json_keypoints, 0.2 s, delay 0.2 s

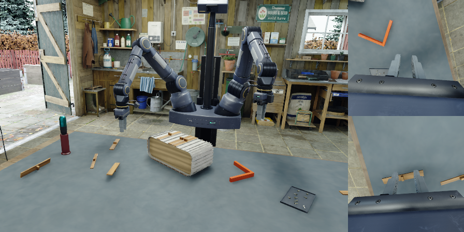R 428 -423 109, 0 1 -100, 100 7 0, 34. L 452 299 253, 0 0 -100, -85 53 0, 24. Base. Camera 1640 136 567, -94 -21 -28, -22 97 3
{"right": {"points": [427.5, -424.1, 229.1, 400.8, -424.8, 109.1, 454.5, -420.9, 109.2]}, "left": {"points": [452.7, 298.9, 373.4, 433.5, 310.4, 253.5, 470.7, 287.3, 253.3]}, "base": [0.0, 0.0, 0.000]}

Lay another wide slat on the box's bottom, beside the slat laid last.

{"right": {"points": [414.5, -480.8, 179.3, 388.0, -486.2, 59.3, 440.7, -475.2, 59.3]}, "left": {"points": [452.7, 298.2, 373.5, 433.6, 310.1, 253.6, 470.8, 287.0, 253.4]}}
